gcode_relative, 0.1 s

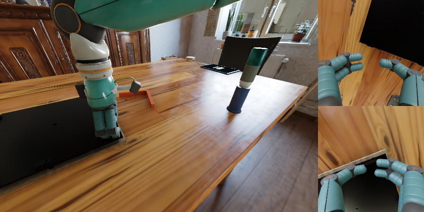R 427 101 781, 1 0 -100, -99 -15 0, 17, tips 0 -18 129, 12 18 131, -12 15 129. L 483 469 872, 0 0 -100, -70 -72 0, 32, tips 0 25 129, 12 -24 130, -12 -24 130. Base. Camera 193 -6 1000, 84 -6 -54, -7 -100 0

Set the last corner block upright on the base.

T1 G91 G1 X-0.1 Y0.1 Z-1.5 A0.0 B0.0 C0.0 S2.0
T2 G91 G1 X0.0 Y0.0 Z0.0 A0.0 B0.0 C0.0 S32.1
